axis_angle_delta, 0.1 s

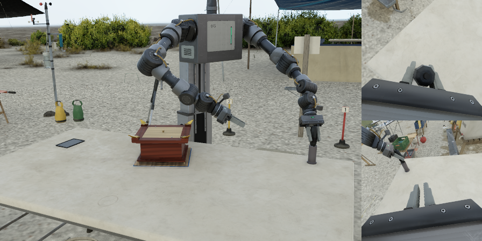R 560 -262 237, 61 61 -50, 71 -71 1, 12. L 722 85 131, 49 -33 -81, -57 -82 0, 31. Base. Camera 1711 -1475 698, -78 58 -26, 60 80 -2

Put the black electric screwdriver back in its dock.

right position: 0.0 0.0 0.0
left position: -0.1 0.1 -0.1; rotation: 0.46 0.88 0.07 0.5; gripper: 5.6
base: 0.0 0.0 0.0
